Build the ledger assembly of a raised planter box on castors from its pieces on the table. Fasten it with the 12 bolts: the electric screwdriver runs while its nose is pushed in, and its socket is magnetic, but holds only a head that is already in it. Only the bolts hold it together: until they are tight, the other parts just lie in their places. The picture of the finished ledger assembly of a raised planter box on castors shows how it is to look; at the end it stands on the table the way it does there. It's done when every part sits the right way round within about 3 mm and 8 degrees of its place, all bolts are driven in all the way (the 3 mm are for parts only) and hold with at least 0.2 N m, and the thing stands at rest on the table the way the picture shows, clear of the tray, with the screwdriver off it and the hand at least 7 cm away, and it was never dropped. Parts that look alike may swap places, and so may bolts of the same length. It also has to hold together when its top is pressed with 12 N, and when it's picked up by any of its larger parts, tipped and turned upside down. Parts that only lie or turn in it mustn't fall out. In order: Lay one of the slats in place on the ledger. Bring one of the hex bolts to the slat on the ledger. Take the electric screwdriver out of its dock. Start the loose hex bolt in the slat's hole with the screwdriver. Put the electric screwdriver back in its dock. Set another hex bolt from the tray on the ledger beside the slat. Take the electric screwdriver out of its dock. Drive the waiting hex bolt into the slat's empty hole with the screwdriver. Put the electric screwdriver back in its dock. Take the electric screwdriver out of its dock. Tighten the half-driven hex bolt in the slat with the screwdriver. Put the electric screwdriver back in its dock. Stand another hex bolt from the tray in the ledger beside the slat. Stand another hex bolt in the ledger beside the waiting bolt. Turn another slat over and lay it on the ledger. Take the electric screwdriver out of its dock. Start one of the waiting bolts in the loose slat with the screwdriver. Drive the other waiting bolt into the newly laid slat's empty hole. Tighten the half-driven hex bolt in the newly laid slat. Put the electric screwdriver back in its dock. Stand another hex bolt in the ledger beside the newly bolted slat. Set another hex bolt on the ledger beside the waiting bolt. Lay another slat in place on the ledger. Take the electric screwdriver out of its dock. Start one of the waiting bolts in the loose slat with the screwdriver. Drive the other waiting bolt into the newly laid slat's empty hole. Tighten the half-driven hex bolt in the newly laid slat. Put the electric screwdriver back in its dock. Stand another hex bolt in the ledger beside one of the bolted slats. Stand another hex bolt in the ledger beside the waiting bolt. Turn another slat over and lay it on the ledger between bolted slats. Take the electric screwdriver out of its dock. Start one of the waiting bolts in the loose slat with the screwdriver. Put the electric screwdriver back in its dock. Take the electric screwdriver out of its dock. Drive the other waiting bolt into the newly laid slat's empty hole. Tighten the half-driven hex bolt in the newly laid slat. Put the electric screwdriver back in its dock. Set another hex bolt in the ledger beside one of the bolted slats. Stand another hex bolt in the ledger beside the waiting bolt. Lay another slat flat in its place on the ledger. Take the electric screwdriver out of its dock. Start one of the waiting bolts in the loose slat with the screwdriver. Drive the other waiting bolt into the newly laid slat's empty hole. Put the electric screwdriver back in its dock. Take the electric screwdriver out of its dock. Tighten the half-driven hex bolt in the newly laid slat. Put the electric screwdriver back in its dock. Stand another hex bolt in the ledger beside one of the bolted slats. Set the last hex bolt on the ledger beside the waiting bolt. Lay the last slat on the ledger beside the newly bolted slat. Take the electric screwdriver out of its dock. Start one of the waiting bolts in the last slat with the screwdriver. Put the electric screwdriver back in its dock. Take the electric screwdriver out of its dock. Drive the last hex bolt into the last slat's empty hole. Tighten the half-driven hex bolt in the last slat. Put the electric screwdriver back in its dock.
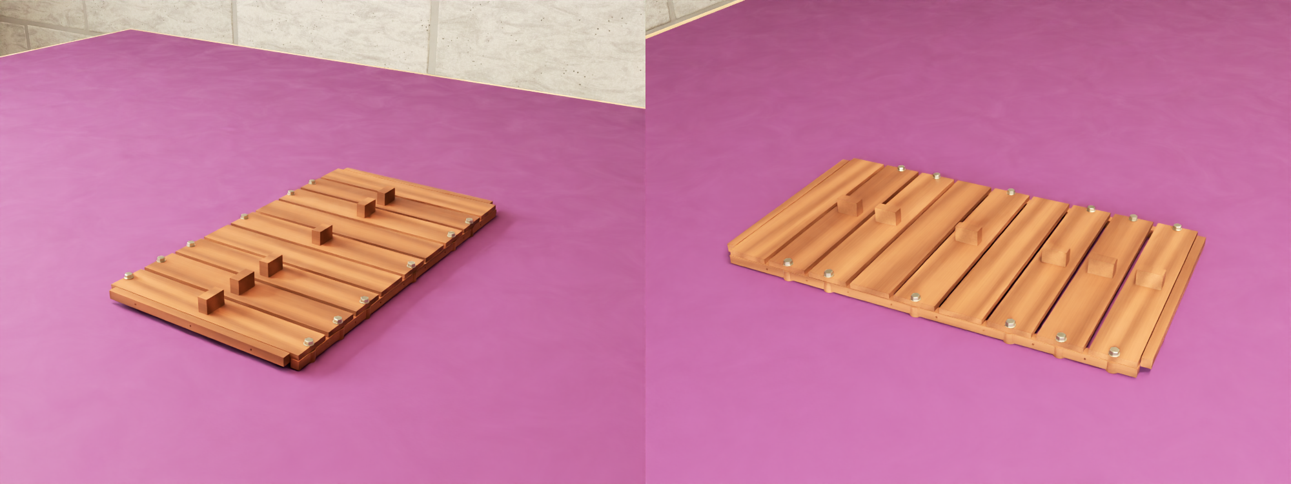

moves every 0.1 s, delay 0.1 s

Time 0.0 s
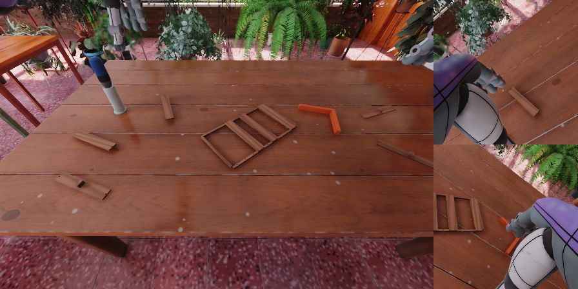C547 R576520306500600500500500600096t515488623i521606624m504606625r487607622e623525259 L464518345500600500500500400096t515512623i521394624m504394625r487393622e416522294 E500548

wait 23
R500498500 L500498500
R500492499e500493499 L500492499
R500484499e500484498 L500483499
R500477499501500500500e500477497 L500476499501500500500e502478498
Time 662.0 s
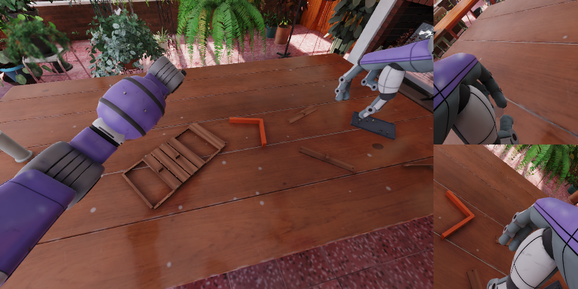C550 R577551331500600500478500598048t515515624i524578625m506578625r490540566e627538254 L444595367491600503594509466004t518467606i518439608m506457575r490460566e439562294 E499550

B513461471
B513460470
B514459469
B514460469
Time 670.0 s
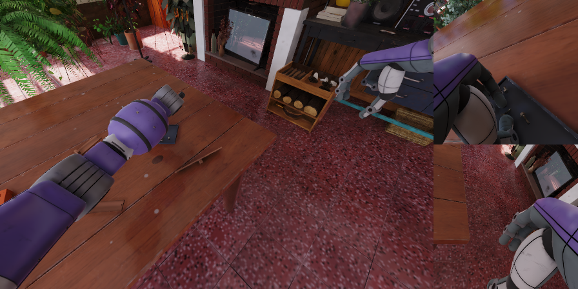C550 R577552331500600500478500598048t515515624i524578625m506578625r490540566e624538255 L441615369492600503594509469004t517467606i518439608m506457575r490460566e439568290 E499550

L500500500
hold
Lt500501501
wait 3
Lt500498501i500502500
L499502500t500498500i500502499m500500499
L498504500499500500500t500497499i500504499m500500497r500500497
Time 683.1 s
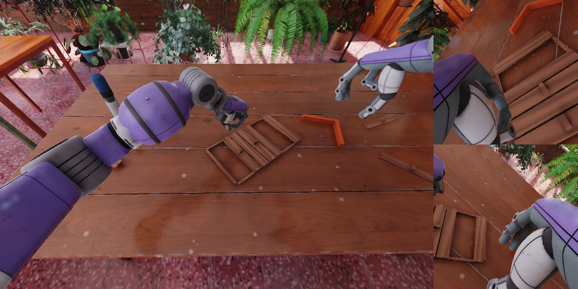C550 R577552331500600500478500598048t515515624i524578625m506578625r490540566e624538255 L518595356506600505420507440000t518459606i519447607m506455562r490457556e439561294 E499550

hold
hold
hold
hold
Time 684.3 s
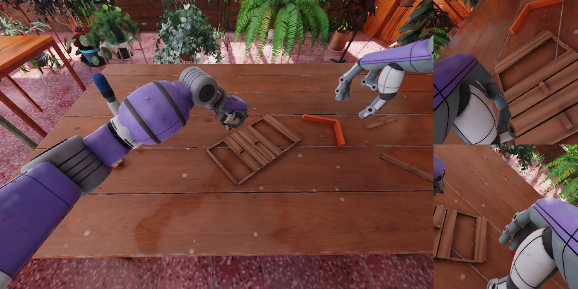C550 R577552331500600500478500598048t515515624i524578625m506578625r490540566e624538255 L518595356505600505420507440000t518459606i519447607m506455562r490457556e439560294 E499550

L501515501
L502532501
L502533501499501500500t500496497
L501524501
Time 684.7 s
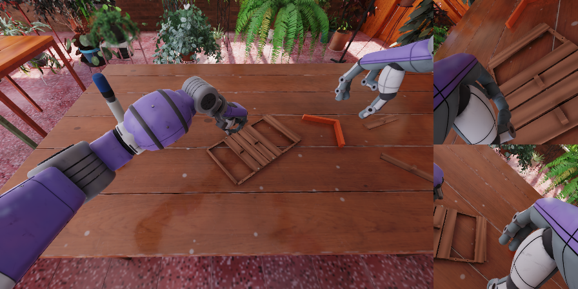C550 R577552331500600500478500598048t515515624i524578625m506578625r490540566e624538255 L519603357505600504420507440000t518459606i519447607m506455562r490457556e440563293 E499550

L500513500500500501500
L500504500
hold
hold
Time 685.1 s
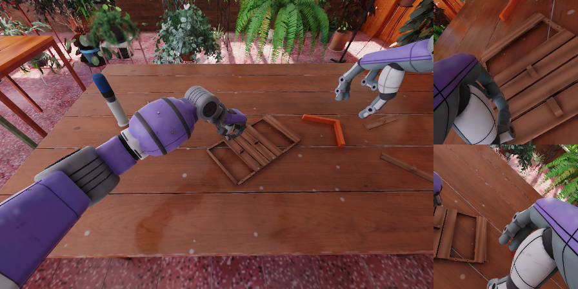C550 R577552331500600500478500598048t515515624i524578625m506578625r490540566e624538255 L519608357505600504420506441000t518459605i519447607m506455562r490457556e442565292 E499550

L500500500
hold
L500502500
L500505501
L500506502
L499505502500500499500
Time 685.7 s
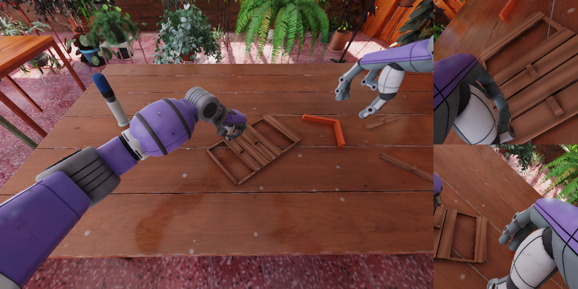C550 R577552331500600500478500598048t515515624i524578625m506578625r490540566e624538255 L519609357504600504420506441000t518459605i519447607m506455562r490457556e442565292 E499550

L499505501
L500506500
L501506500
L500505501t500496498
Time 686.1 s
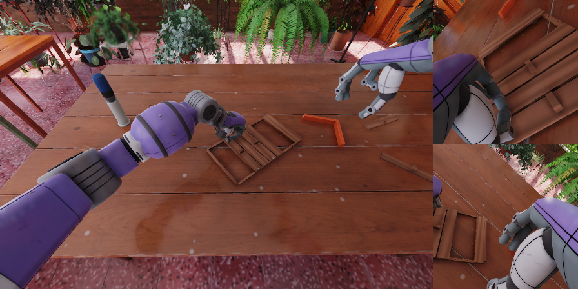C550 R577552331500600500478500598048t515515624i524578625m506578625r490540566e624538255 L519611358505600504420507441000t518459605i519447607m506455562r490457556e442566292 E499550

Lt500498499i500501499
L500501500t500501500i500499500
hold
Lt500503500i500498500
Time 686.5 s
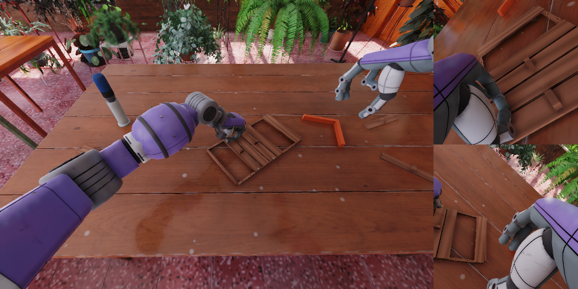C550 R577552331500600500478500598048t515515624i524578625m506578625r490540566e624538255 L519612358505600504420507441000t518460605i519446607m506455562r490457556e443567291 E499550

Li500497500m500501503r500501502
Lm500501507r500501505
Lt500502501m500502507r500501505
Lm500501507r500501506
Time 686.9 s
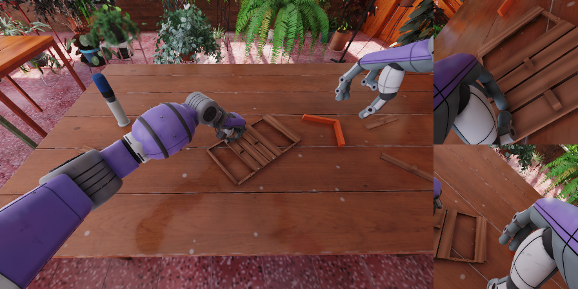C550 R577552331500600500478500598048t515515624i524578625m506578625r490540566e624538255 L519612358505600504420507441000t518462605i519443607m506456566r490458558e443567291 E499550

Lm500500505r500501505
Lr500501504
L500501500
L500502500m500500501
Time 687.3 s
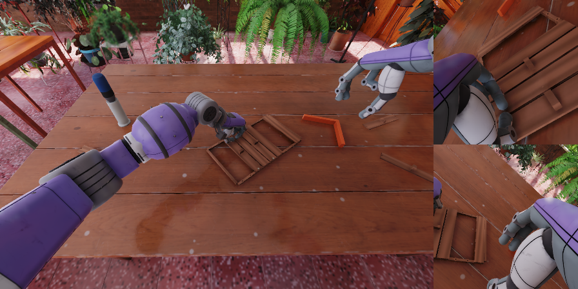C550 R577552331500600500478500598048t515515624i524578625m506578625r490540566e624538255 L519612358505600504420507441000t518464606i519443607m506457573r490459565e443567291 E499550

L500503500r500500501
L500504500
L500500500
hold
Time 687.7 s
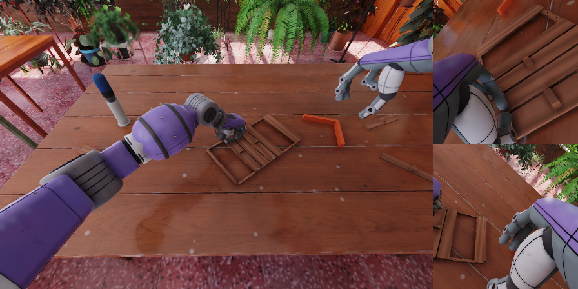C550 R577552331500600500478500598048t515515624i524578625m506578625r490540566e624538255 L519613358505600504420507441000t518463606i519443607m506457574r490460566e443567291 E499550

hold
hold
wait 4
L500499499
L499499499500500501500
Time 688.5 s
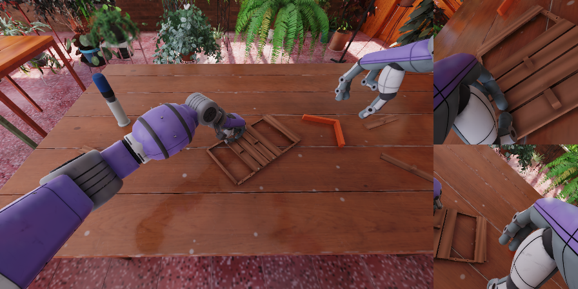C550 R577552331500600500478500598048t515515624i524578625m506578625r490540566e624538255 L519613358505600504420507441000t518464606i519443607m506457574r490460566e443567291 E499550

hold
L500500501
L502500502
L503500502
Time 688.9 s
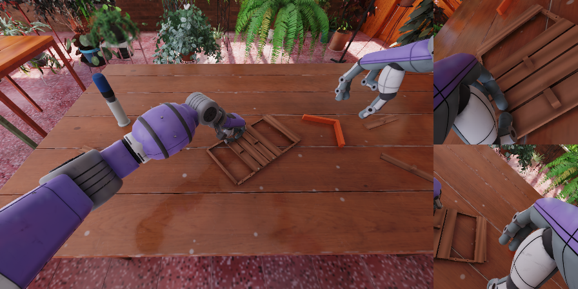C550 R577552331500600500478500598048t515515624i524578625m506578625r490540566e624538255 L518613358504600504420506441000t518464606i519443607m506457574r490460566e443567291 E499550

hold
L499500499
L496500497
L495500497
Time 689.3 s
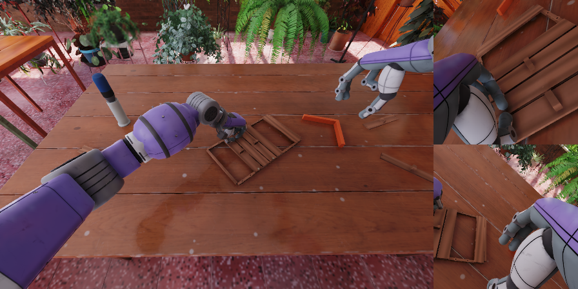C550 R577552331500600500478500598048t515515624i524578625m506578625r490540566e624538255 L519613358504600504420506441000t518464606i519443607m506457574r490460566e443566292 E499550

hold
L500500500
L503500502
L503500503
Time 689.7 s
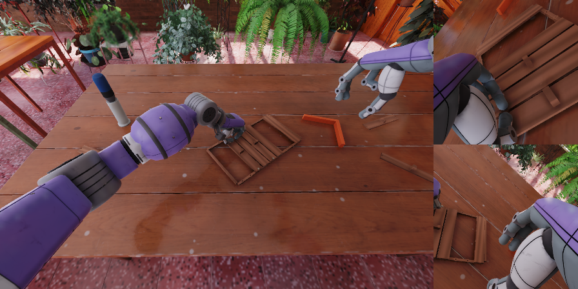C550 R577552331500600500478500598048t515515624i524578625m506578625r490540566e624538255 L518613357505600504420506441000t518464606i519443607m506457574r490460566e442567291 E499550

L502500502
hold
L499500499
L499498498t500501500i499498500
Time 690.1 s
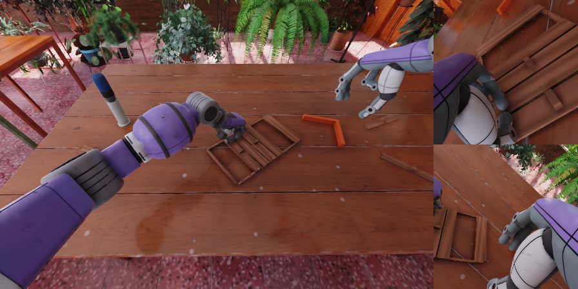C550 R577552331500600500478500598048t515515624i524578625m506578625r490540566e624538255 L519613358504600504420506441000t518464606i519443607m506457574r490460566e443566292 E499550

L499494499
L499490501t500502500i499498500
L497488504t500502500
L496488506t500503500i500498500
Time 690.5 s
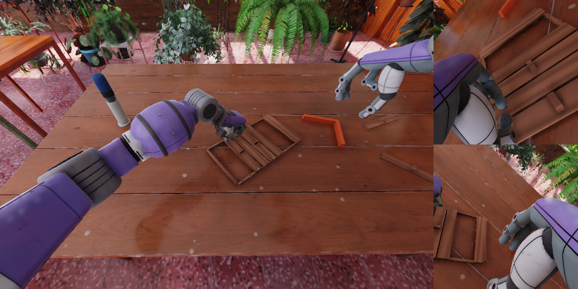C550 R577552331500600500478500598048t515515624i524578625m506578625r490540566e624538255 L518610358504600504420506441001t518465606i518441607m506457574r490460566e442566292 E499550

L495488507t500502500
L496490505
L498495503
hold
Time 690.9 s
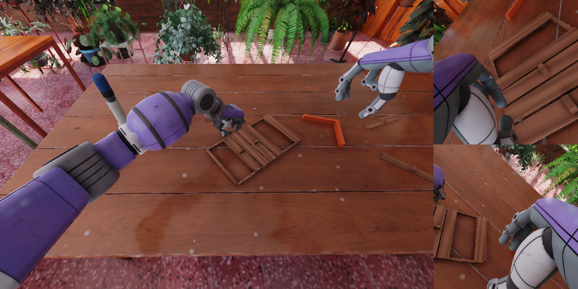C550 R577552331500600500478500598048t515515624i524578625m506578625r490540566e624538255 L517605360504600504420506441004t517467606i518439607m506457574r490460566e442563293 E499550

hold
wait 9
L498497500
L495490501
L488486502500499500500
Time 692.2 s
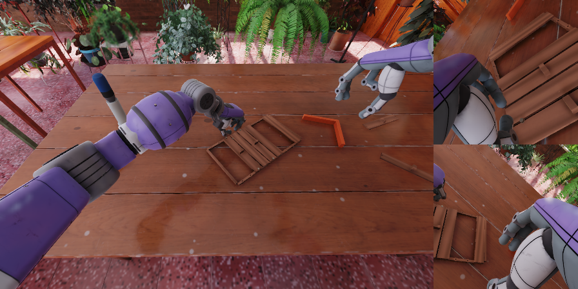C550 R577552331500600500478500598048t515515624i524578625m506578625r490540566e624538255 L516605360504600504420506441004t517467606i518439607m506457574r490460566e442563293 E499550

L473489504500498499500
L460494506500498499500
L455497506501497500500
L456497506500497500500
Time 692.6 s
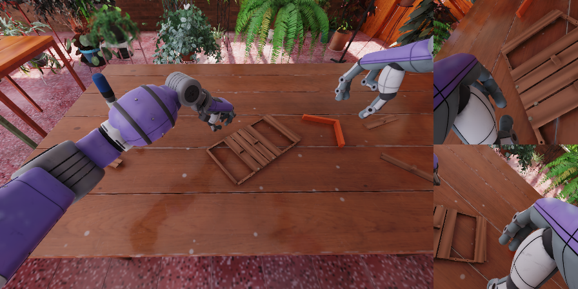C550 R577552331500600500478500598048t515515624i524578625m506578625r490540566e624538255 L508600362505600504421507439004t517467606i518439607m506457574r490460566e434562292 E499550

L453497507500497500500e471494491
L453497506500498499500
L453496508500498499500
L454496508500497500500
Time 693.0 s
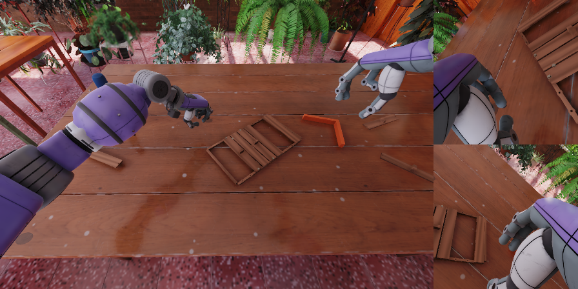C550 R577552331500600500478500598048t515515624i524578625m506578625r490540566e624538255 L488599365505600505424507436004t517467606i518439607m506457574r490460566e422560288 E499550

L455497508500497500500
L454497507500497500500
L454496507500497500500
L455496507501497500500
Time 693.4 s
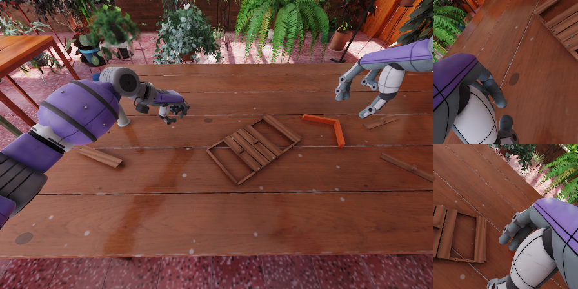C550 R577551331500600500478500598048t515515624i524578625m506578625r490540566e624538255 L466597368506600506427508433004t517467606i518439607m506457574r490460566e414558284 E499550

L456497507
L460498506500498500500
L470498505500498500500
L482498503
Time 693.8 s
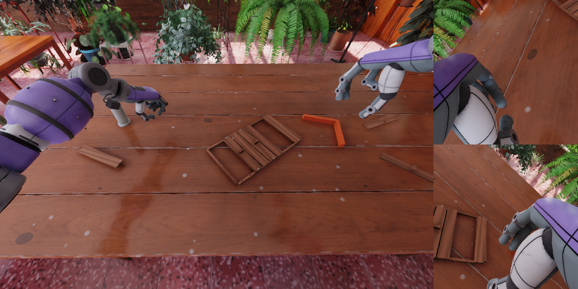C550 R577551331500600500478500598048t515515624i524578625m506578625r490540566e624538255 L447596371506600507429509430004t517467606i518439607m506457574r490460566e409556282 E499550

L492499501
hold
L500500500
hold
hold
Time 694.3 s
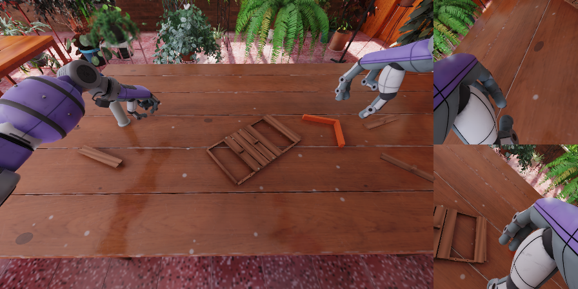C550 R577551331500600500478500598048t515515624i524578625m506578625r490540566e624538255 L443595372506600507430509429004t517467606i518439607m506457574r490460566e408555281 E499550

B500499499
B501497498
B502494496
B503492494
B504489492
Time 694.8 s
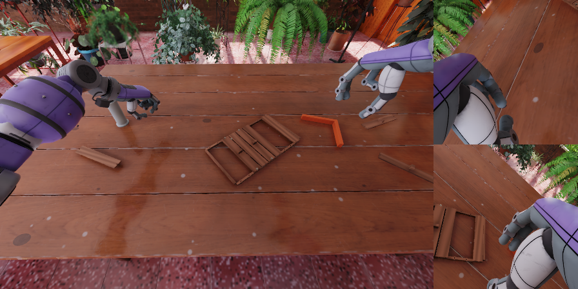C550 R577551331500600500478500598048t515515624i524578625m506578625r490540566e624538255 L443595372506600507430509429004t517467606i518439607m506457574r490460566e408555281 E499550

B505487491
B506485489
B507483487
B507481486
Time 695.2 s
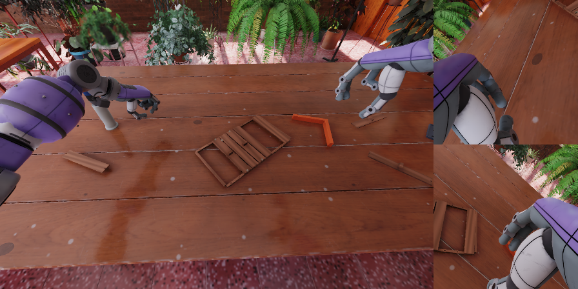C550 R577551331500600500478500598048t515515624i524578625m506578625r490540566e625538255 L443595372506600507430509429004t517467606i518439607m506457574r490460566e409555282 E499550

B508479484
B509477483
B509474481
B510472480
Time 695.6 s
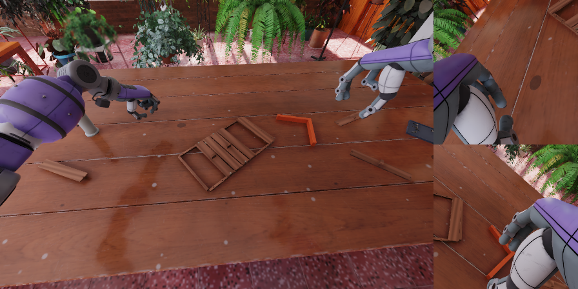C550 R577551331500600500478500598048t515515624i524578625m506578625r490540566e626538255 L443595372506600507430509429004t517467606i518439607m506457574r490460566e410555283 E499550

B511471478
B511469477
B511468476
B512466475
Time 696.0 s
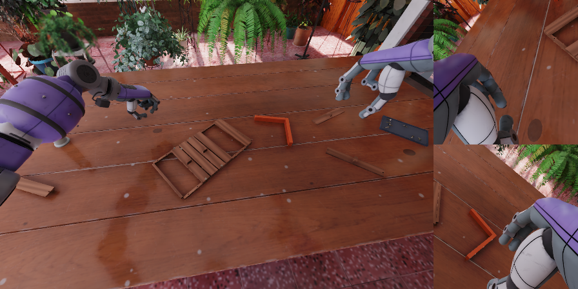C550 R577552331500600500478500598048t515515624i524578625m506578625r490540566e624538255 L443595372506600507430509429004t517467606i518439607m506457574r490460566e408555281 E499550

B513465475
B513464474
B513463473
B514463472
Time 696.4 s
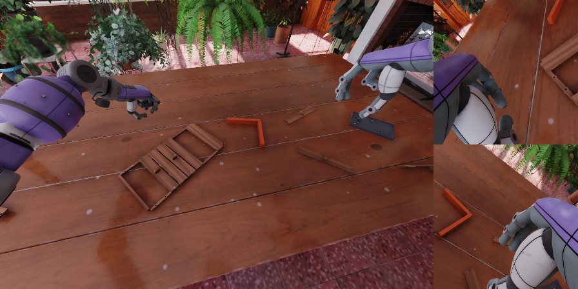C550 R577551331500600500478500598048t515515624i524578625m506578625r490540566e624538255 L443595372506600507430509429004t517467606i518439607m506457574r490460566e408555281 E499550

B514461471
B514460471
B514460471
B515459470
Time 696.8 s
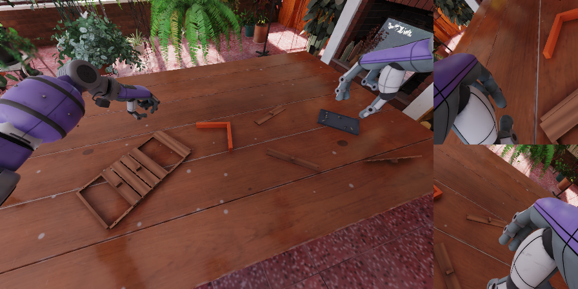C550 R577552331500600500478500598048t515515624i524578625m506578625r490540566e624538255 L443595371506600507430509429004t517467606i518439607m506457574r490460566e408555281 E499550

B515459470
B515459470
B514459470
B514459469
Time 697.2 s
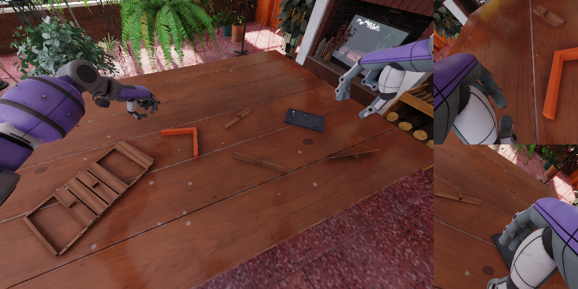C550 R577552331500600500478500598048t515515624i524578625m506578625r490540566e624538255 L443595372506600507430509429004t517467606i518439607m506457574r490460566e408555281 E499550

B515459469
B515459470
B515459470
B514461472
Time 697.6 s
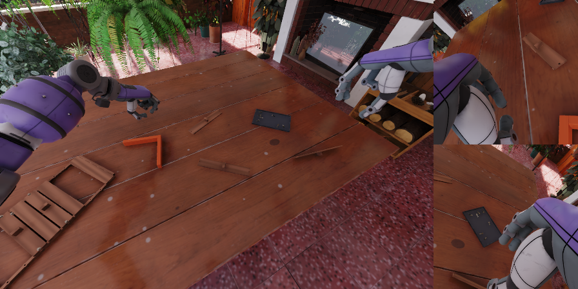C550 R577551331500600500478500598048t515515624i524578625m506578625r490540566e627538254 L443595372506600507430509429004t517467606i518439607m506457574r490460566e411555283 E499550

B513461472
B513462472
L501500500 B513464473
B513465474
